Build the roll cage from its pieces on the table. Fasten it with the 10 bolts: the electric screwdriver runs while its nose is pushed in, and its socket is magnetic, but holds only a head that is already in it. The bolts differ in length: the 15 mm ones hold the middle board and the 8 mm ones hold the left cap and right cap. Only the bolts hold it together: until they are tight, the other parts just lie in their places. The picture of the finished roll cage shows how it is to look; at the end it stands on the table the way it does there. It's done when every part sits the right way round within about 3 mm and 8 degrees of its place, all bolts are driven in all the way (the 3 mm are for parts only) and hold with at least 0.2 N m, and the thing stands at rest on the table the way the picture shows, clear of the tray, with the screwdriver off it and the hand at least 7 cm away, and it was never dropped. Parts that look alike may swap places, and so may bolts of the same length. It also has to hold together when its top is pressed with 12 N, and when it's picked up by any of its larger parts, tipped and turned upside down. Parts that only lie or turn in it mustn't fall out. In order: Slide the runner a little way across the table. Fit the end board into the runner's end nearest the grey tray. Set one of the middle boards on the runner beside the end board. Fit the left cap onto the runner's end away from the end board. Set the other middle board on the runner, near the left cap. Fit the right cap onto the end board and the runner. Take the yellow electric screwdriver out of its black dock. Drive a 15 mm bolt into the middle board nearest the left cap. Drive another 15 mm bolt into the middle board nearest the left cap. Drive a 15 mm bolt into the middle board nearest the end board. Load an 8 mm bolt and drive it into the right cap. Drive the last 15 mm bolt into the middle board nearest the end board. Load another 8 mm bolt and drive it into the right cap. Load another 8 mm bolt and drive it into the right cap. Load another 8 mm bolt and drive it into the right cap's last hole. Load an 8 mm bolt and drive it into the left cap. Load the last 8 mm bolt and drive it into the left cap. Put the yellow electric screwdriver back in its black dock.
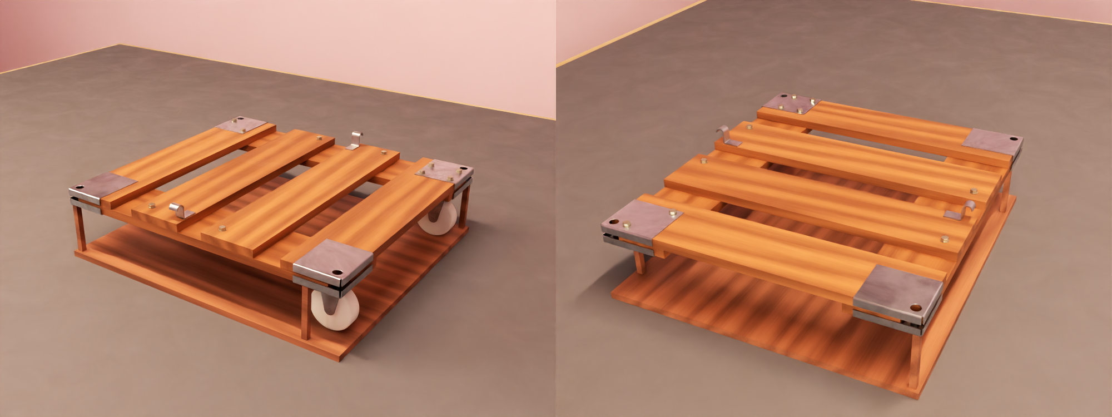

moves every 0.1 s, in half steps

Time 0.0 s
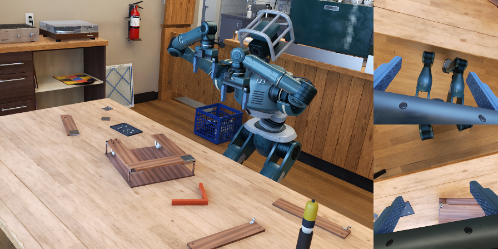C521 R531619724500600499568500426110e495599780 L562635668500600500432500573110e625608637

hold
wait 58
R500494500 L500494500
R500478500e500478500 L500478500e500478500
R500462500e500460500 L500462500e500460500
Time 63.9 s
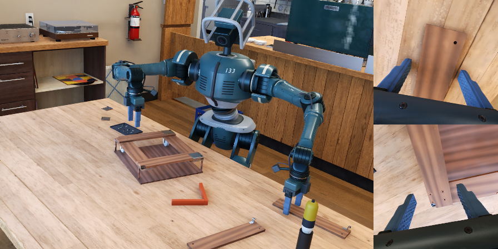C521 R456667670500600500548500412069e430627739 L615701573500600500566500575080e637619640

hold
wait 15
L500500500500500500460
L500500500500500500460
L500500500500500500460
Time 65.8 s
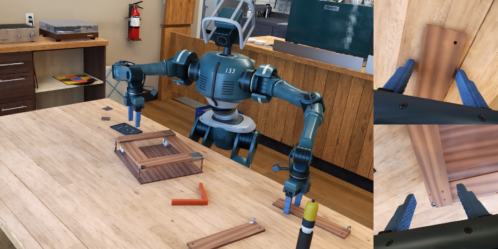C521 R456667670500600500548500412069e430627739 L615701573500600500566500575066e637619640

L500500500500500500460
L500500500500500500460
L500500500500500500490
L500500500500500500490
R500492500 L498494501500500500490
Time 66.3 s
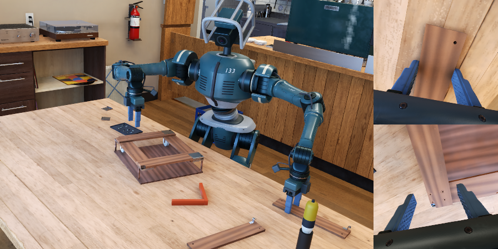C521 R456667670500600500548500412069e430627739 L615701573500600500566500575056e637619640

R500482500 L498486501
R499456498 L499470502500502500500
R501430498e502448491 L498456507
R502412499e502426493 L484452517500508500500e518476511
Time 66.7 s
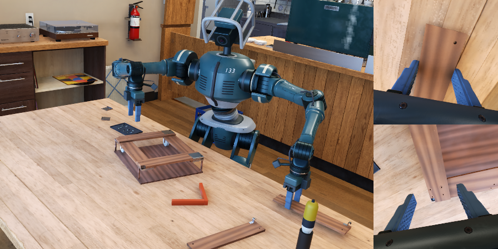C521 R456658669500600500548500412069e430621738 L614695574500600500567500574056e639616641

R502410501e505422496 L468460532500516500500
R501430502e508442498 L451472547501524498500e527498515
R500450500 L435476556500530500500
R499478502e504478501 L428488567500534500500
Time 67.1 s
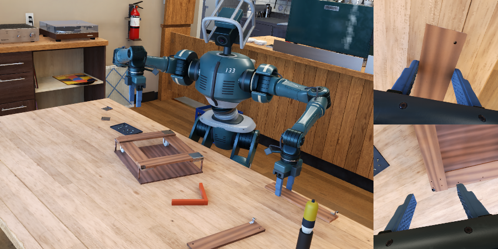C521 R456643670500600500548500412069e431609737 L605689583500600500578500563056e644614644

R500492500 L423486572500536500500
L424486574502534499500e498484501
L421486573502536499500
L422488568500536500500
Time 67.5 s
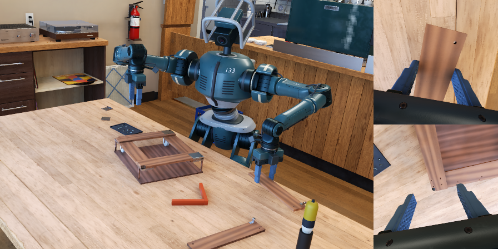C521 R457641670500600500548500412069e431607738 L591686596500600500590500544056e644611644

L424488570500534500500
L424486570501534502500
L422486568502536501500e463482486
L422486568502536499500
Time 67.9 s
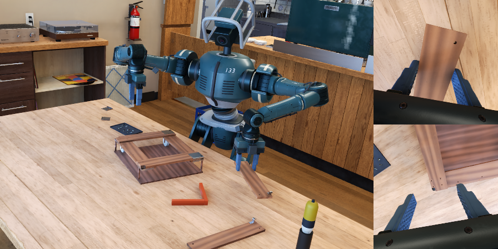C521 R457642670500600500548500412069e431607738 L575683611500600500598500519056e639608642

L422484568500536500500
L424484568500536500500
L424488570500534500500
L425488572500534500500
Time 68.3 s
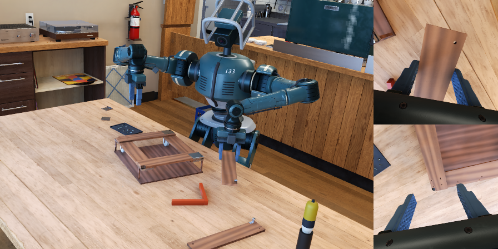C521 R457642670500600500548500412069e431608737 L556680627501600500599499490056e627605638

L428488569501536502500e436484487
L428488569501536502500
L426488567500534500500
L425490572500534500500
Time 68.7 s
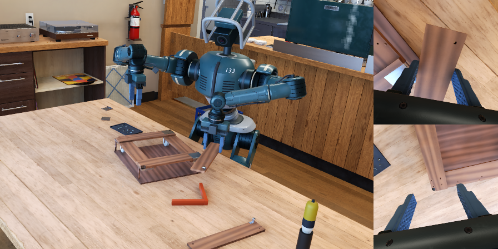C521 R457642670500600500548500412069e431607738 L543678640500600500595500468056e612602636

L423488572500536500500
L424488574501536502500e412490507
L423488572501536502500
L424486568501534502500
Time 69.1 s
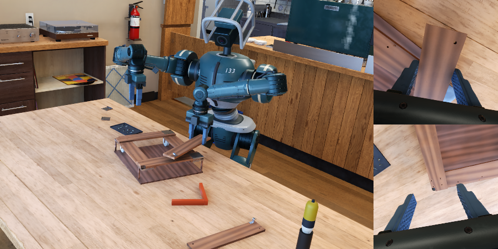C521 R456642670500600500548500412069e431607738 L525675657501600500581499442056e594601637

L424486568500534500500
L424486570500534500500
L427486571500536500500
L432488567501534502500
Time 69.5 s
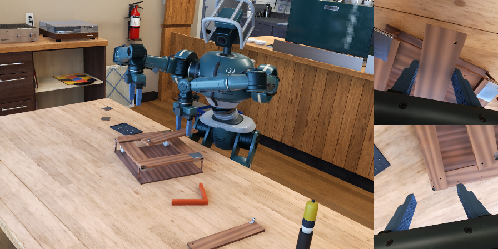C521 R456642670500600500548500412069e431607738 L509673672501600500564499423056e575601642

L437492562501530502500
L453496545501522502500
L468496528501514502500
L483496513
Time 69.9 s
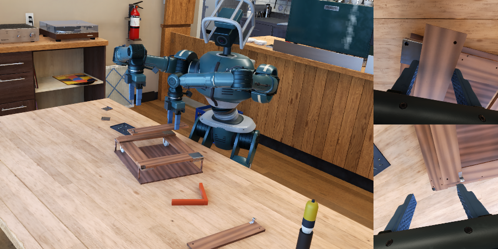C521 R456642670500600500548500412069e431607738 L499671682501600500549500413056e564602648

L493498506500502500500
hold
hold
hold
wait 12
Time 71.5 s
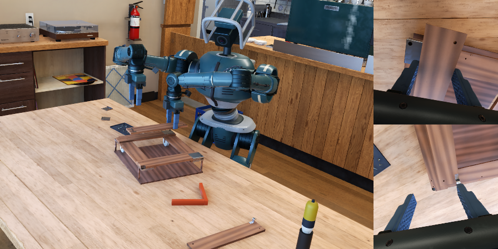C521 R456642670500600500548500412069e431607738 L498671683501600500549500413056e563602649

hold
L499500498
L500502492
L499508482
L494514466
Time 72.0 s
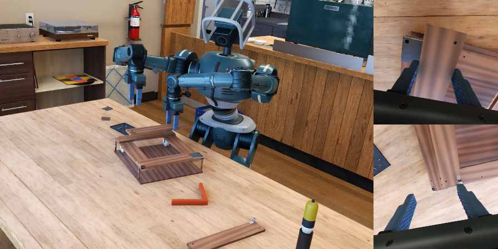C521 R457642670500600500548500412069e431607738 L498672681501600500549500413056e563603648

L493518454
L493522446
L492524450
L493524462
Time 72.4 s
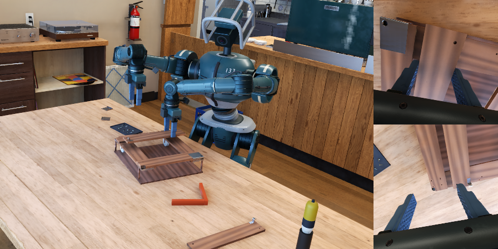C521 R457642670500600500548500412069e431607738 L496677670501600501549500413056e565606646

L495524474
L499522488
L499520496
L500518500
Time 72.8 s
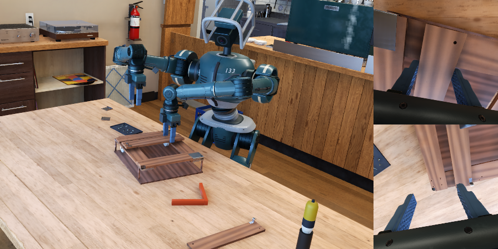C521 R457642670500600500548500412069e431607738 L495682668501600500549500413056e565609646

L500516500
L500510500
hold
hold
L500500500
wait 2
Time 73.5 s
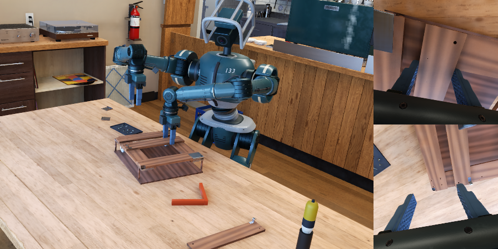C521 R456642670500600500548500412069e431607738 L495684668501600500549500413056e565611646

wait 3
L500502500
L500504500
L500508500
L500510500
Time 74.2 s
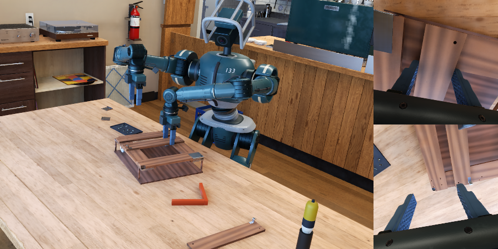C521 R457642670500600500548500412069e431607738 L495684668500600500549500413056e565611645

L500510500
L500510500
hold
hold
L500508500
hold
L502508501
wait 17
L502508501500500500514
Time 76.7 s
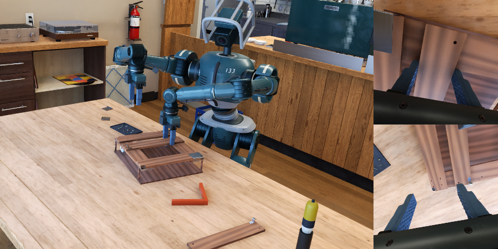C521 R457642670500600500548500412069e431607738 L496684668500600500549500413056e565611645

L502508501500500500513
L500508500
hold
L499504502
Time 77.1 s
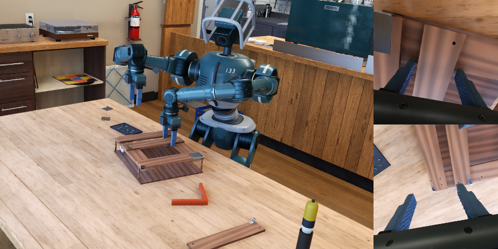C521 R457642670500600500548500412069e431607738 L496685667500600500549500413068e565611645

L499498502
L499486502
L498466501
L500448500
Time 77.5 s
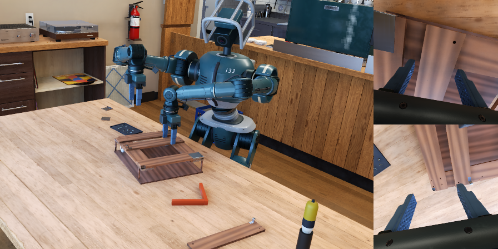C521 R456642670500600500548500412069e431607738 L496683668500600500548500413069e565609645

L500438500
L500436500
L500452500
L500472500
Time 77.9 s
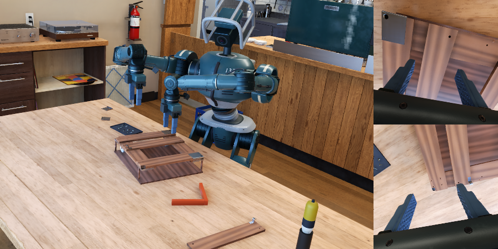C521 R456642670500600500548500412069e431607738 L496670668500600500548500413069e567603646

hold
L500496500
hold
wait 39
B500500499
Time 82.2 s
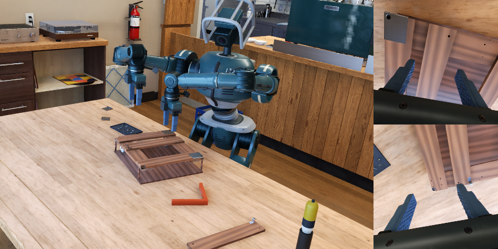C521 R456642670500600500548500412069e431607738 L496668668500600500549500413069e567603646

B500502489
B501506472
B503509455
B504511443
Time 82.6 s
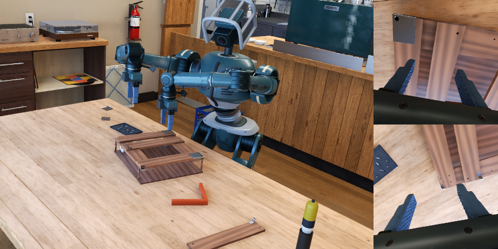C521 R452642678500600500540500408069e433607745 L491668672500600500540500408069e561603645

B503512440
B502511446
B502508460
B502504478
